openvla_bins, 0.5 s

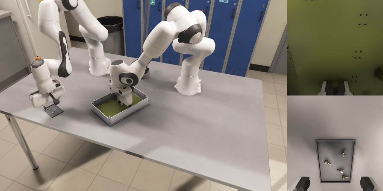R -564 53 1323, 1 81 59, -68 44 -58, 80. L -147 43 1365, 0 81 59, 67 44 -60, 7. Camera 880, -1 -81 -59

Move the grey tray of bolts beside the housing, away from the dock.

128 128 128 128 128 128 254 128 128 128 128 128 128 0
